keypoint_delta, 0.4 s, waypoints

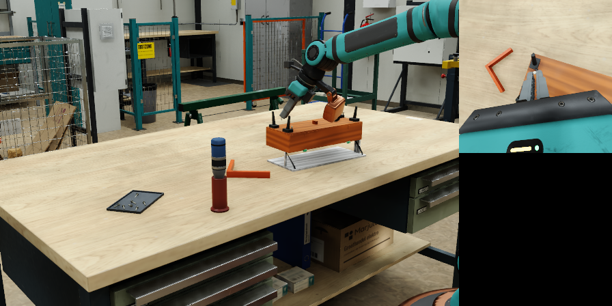R 171 340 1706, -48 84 26, 48 0 88, 6. Camera 505, 0 26 96, 100 2 0

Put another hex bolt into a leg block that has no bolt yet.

R495510503504500507498500496
